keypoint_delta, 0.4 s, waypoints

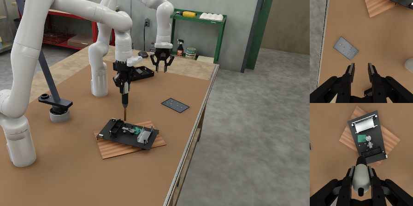R -108 583 1109, 3 100 0, -56 2 -83, 31. L 69 578 1354, 0 100 0, -100 0 -1, 33. Camera 829, 3 51 86, 100 -6 0

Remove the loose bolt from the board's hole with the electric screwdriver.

R500500502507499475492499520 L500500500500500499500500500
